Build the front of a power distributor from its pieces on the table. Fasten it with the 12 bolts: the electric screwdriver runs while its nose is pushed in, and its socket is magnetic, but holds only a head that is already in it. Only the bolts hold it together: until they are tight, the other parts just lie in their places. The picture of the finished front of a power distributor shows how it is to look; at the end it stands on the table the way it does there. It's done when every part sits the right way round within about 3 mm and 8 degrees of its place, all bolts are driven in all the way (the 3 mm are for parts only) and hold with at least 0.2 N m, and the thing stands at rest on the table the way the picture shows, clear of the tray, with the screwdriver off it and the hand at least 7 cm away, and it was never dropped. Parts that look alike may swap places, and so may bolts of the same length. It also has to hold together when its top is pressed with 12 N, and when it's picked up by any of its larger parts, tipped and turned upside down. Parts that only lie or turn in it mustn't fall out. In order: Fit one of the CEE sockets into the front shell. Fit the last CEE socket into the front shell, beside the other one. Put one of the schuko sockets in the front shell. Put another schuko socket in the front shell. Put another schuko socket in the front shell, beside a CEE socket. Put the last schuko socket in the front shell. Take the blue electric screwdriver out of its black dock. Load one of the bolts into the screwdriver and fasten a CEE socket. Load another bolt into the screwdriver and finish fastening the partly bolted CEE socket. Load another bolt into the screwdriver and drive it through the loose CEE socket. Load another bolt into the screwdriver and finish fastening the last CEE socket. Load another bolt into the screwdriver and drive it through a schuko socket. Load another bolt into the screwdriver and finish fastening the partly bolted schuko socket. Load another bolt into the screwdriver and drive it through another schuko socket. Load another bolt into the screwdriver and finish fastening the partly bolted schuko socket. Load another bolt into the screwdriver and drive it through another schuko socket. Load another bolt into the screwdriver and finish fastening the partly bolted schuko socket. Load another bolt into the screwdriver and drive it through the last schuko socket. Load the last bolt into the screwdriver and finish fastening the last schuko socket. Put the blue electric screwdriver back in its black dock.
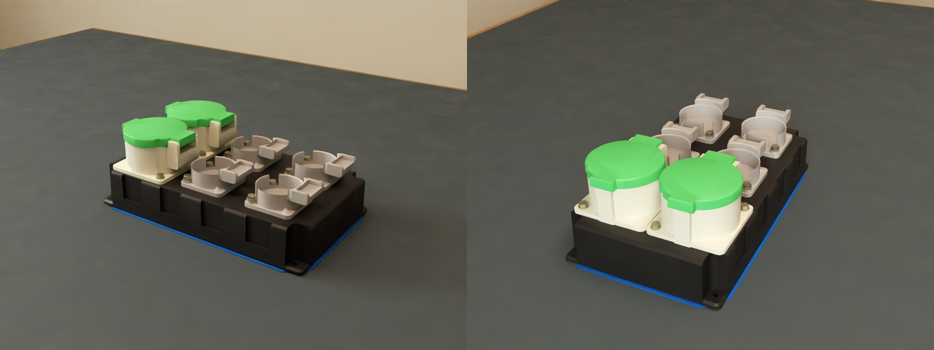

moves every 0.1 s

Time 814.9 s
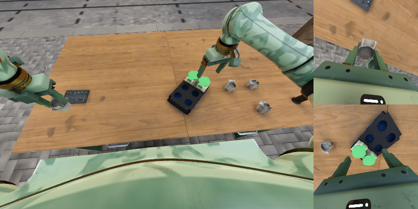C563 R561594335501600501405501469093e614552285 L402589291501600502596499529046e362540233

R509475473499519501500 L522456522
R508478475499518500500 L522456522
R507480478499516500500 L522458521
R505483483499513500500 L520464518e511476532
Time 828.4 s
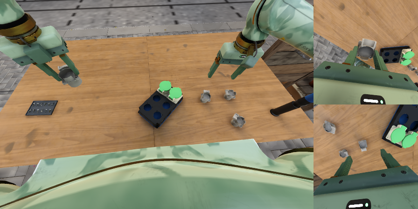C563 R566583320501600499400501508085e623542278 L426567305499600500583501555046e372530263

R506524503500501500494 L540525501500464502500
R507526504 L540526501500463502500
R507527504501500500495 L540526501500464502500
R506527504501501500500 L540526499500464502500
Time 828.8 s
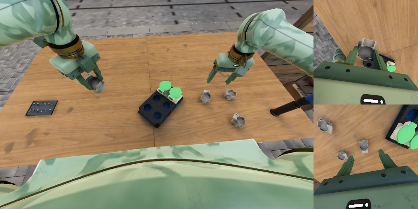C563 R568593322501600499400501509074e623547275 L442577306496600499550503587046e382531275

R505527504500501500495 L540525499500463502500
R504527503 L541524500500463502500e532505527
R504527503500501500495 L542524501501463502500
R503527504 L543525501501464503500
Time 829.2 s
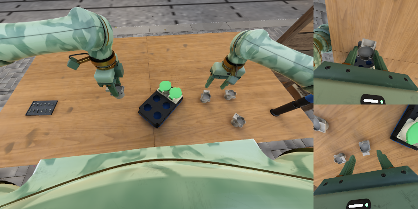C563 R570606324501600499401501510064e623552274 L461589307494600496492504600046e395532286

R503526504501501500496 L544525500501464503500
R504524503 L545526499501464503500
R504522501 L542527498501465503500
R502520501 L535529498501469502500
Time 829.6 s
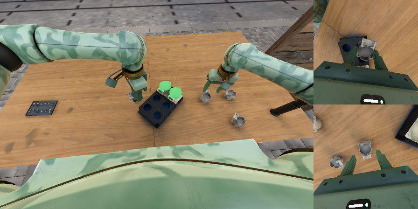C563 R572617325501600499401501511060e622557273 L479600308491599493443501582046e413533296

R500518501 L527530499501475502500
R499514500 L516531500501485501500
R499510499 L508529501501493500500e509523500
R499506499 L502521500501497500500
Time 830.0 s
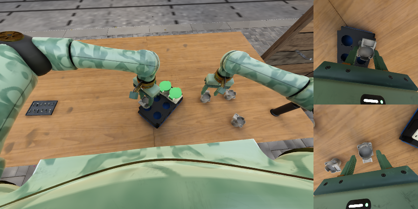C563 R572623325501600499401501511060e621560272 L487613308491599491425499566046e422541298

R500504500 L500512499
R500502500
L500501500
hold
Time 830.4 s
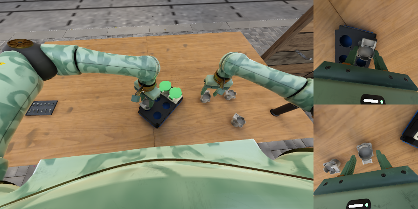C563 R572625326501600500401501511060e620560272 L488616308491599492424498565046e422543297

hold
hold
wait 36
L500501499499500500500
L500503499498500500500
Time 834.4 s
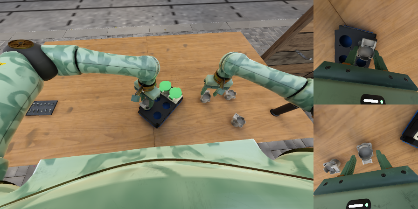C563 R572625326501600500401501511060e621560272 L487617308491599491424499565046e423543297

L500505499498500500500
L499505499
L499505499
L499504500
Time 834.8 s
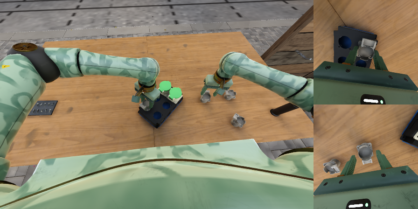C563 R572625326501600500401501511060e621560272 L487619308491599490424500565046e423545297

L500503500
L501501501
L502501501
L502501502
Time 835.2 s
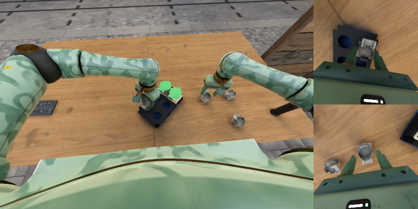C563 R572625326501600500401501511060e621560272 L488620308491599490424500565046e423546297

L502502501
L501502500502500499500
L500503499504500497500
L498503499505500496500
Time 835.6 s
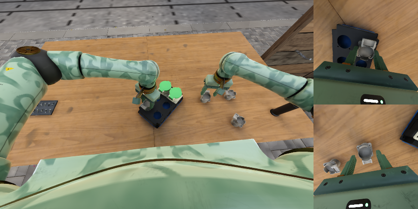C563 R572625326501600500401501511060e621560272 L488621308493600493424500565046e423547297

L498503499504500496500
L498503499504500497500
L499504498503500497500
L499505498503500498500
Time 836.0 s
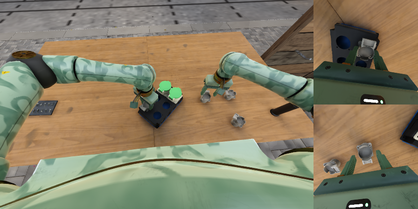C563 R572625326501600500401501511060e621560272 L487623308498600498424500565046e418549295

L499506498
L499506498
L500506498
L500505498
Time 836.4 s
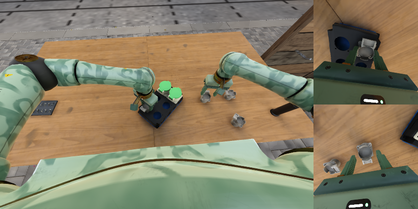C563 R572625326501600500401501511060e621560272 L487626307499600500424499565046e418551295

L500505498
L500505499499500500500
hold
hold
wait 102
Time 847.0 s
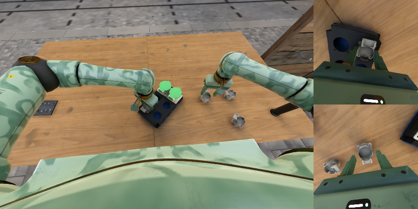C563 R572625326501600500401501511060e621560272 L487627307499600499424499565046e418552294

L499500499500500500515
R500500500 L499501499500500500513
R501502500
R501504500
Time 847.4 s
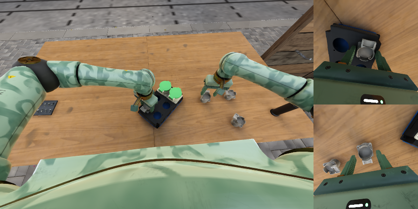C563 R572625326501600500401501511060e621561272 L487628307499600499424499565059e418552294

R501505500 L501499499
R501505499
R500504499
R500504499 L499498500
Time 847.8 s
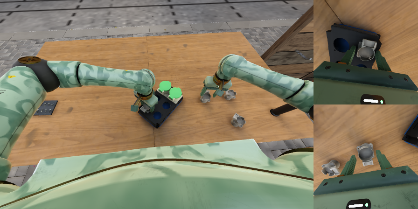C563 R572627326501600500401501511060e620561272 L487627307499600499424499565059e418552294

R500505500 L499496500
R500505500 L499495500
R500504500 L500494501
R500504499 L500494501
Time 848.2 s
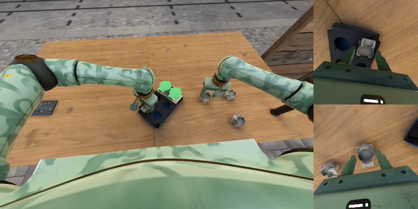C563 R572630326501600500401501511060e620562272 L487625307499600499424499565059e418551295

R500505499 L500494500
R499505499 L500494499
R499505500 L500494499
R500503500 L500494499
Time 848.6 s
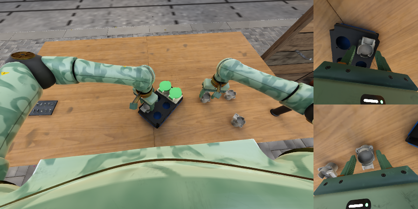C563 R572632326501600500401501511060e619563272 L487623307499600499424499565059e418549295

L500494499
L500494499
L500494499
L500493499
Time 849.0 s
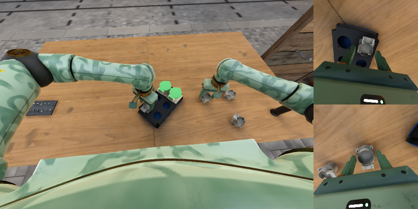C563 R572632326501600500401501511060e619564272 L487621307499600499424499565059e417548295

L500493500
L500495500
hold
hold
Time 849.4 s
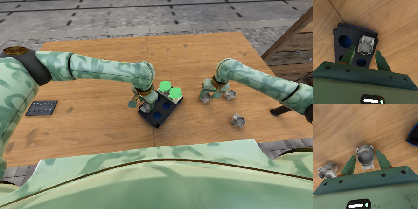C563 R572632326501600500401501511060e619564272 L487619307499600499424499565059e417546295

R500500500500500500460
R500500500500500500460
R500499500500500500460
R500499499500500500490
R500499499500500500490
R500499499500500500490
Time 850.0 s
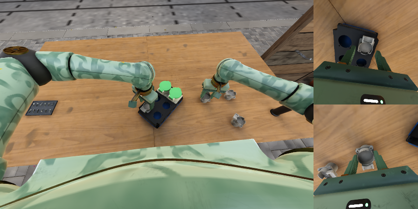C563 R572632326501600499401501511046e619564272 L487619307499600499424499565059e417546295

R500499500
hold
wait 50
R500497499
R499492499 L498499500
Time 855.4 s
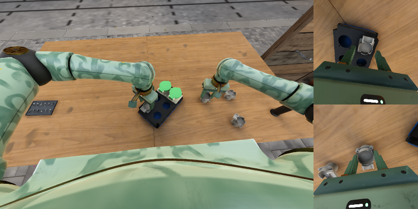C563 R572631326501600499401501511046e619563272 L487619307499600499424500565059e417546295

R499481499500501500500 L496497500
R498467498500504501500 L493495499
R497459497500510501500 L489493499
R495458497499519500500 L485492500
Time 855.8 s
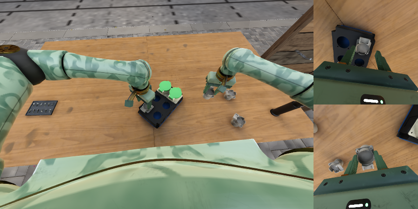C563 R571618325500600500402500521046e622558272 L483617307499600499424500565059e414545295

R491462496498527500500 L482491500
R488468495498533500500 L479489500
R486473493498536500500 L478487499
R484477494498537500500 L477487498
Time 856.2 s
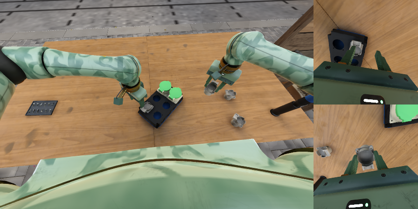C563 R567605323500600498423501564046e622552275 L475612307499600499424500565059e406541292

R482481493498536500500 L477487499
R478484491498536500500 L478487500
R475486489498537500500 L479487500
R472489487498537499500 L479486499
